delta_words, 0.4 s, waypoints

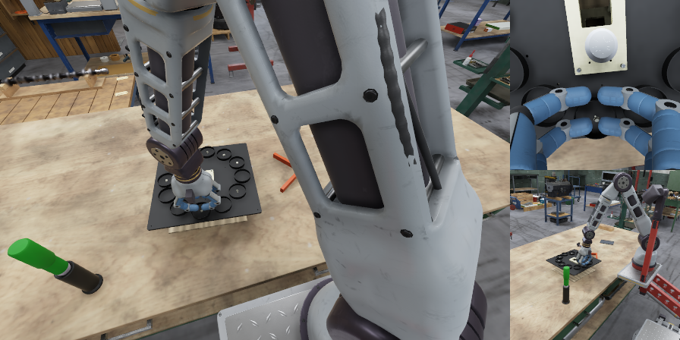R -152 515 339, -2 99 12, 100 0 10, 6, tips 19 -11 131, 18 11 131, -18 11 131, -18 -11 131. Base. Head -16 48. Camera 614, 0 74 67, 100 0 0

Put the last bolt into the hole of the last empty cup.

R up 3 tipaway 0 open 1i500500500m500500500r500500500 B500500500
